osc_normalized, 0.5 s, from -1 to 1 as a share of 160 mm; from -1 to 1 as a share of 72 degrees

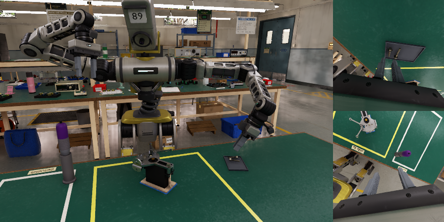R 307 -230 1138, 24 1 -97, 72 -67 18, 52. L 349 380 820, -12 -45 -88, 96 -27 1, 18. Base. Camera 1174 -16 1234, -95 10 -28, 11 99 -1

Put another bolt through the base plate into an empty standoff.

[0.000, 0.000, 0.000, 0.000, 0.000, 0.000, 0.06, -0.005, 0.005, -0.198, 0.004, 0.001, 0.036, 0.66, 0.000, 0.000, 0.000]
